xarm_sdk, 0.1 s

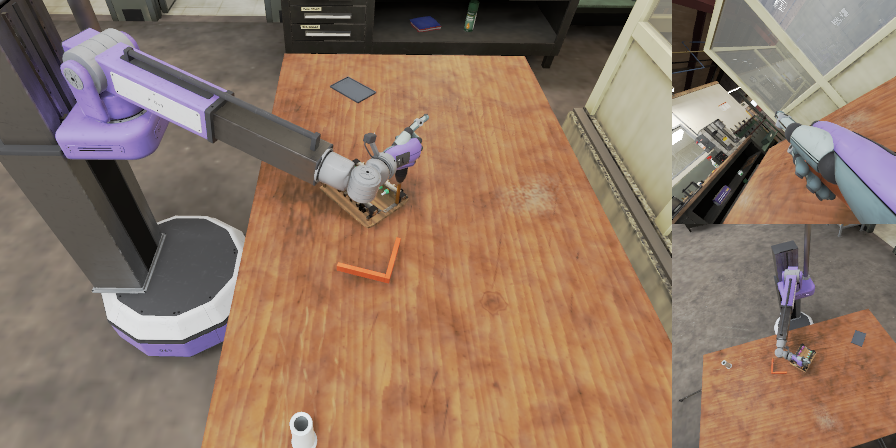R 804 -102 976, -4 99 -9, 100 4 3, 0, tips 65 95 80, 22 31 63, 6 27 63, -11 29 68, -27 37 73. Base. Camera 653 -1021 1655, -1 66 -75, 100 2 0
arm.set_servo_cartesian([804.0, -101.8, 975.6, 163.7, -84.3, 108.6])
arm.set_gripper_position(0)
arm.move_thumb(65.2, 94.8, 79.8)
arm.move_index(22.0, 30.6, 62.5)
arm.move_middle(5.7, 26.9, 63.0)
arm.move_ring(-10.6, 28.9, 67.5)
arm.move_little(-27.1, 36.8, 72.9)
base.move(0.0, 0.0, 0.0)

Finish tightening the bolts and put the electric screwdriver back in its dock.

arm.set_servo_cartesian([803.4, -101.6, 976.1, 162.3, -84.8, 110.4])
arm.move_thumb(63.6, 96.0, 79.3)
arm.move_index(21.7, 32.0, 59.9)
arm.move_middle(5.4, 30.3, 55.1)
arm.move_ring(-11.5, 30.3, 61.5)
arm.move_little(-27.6, 36.0, 69.2)
base.move(0.0, 0.2, 0.0)
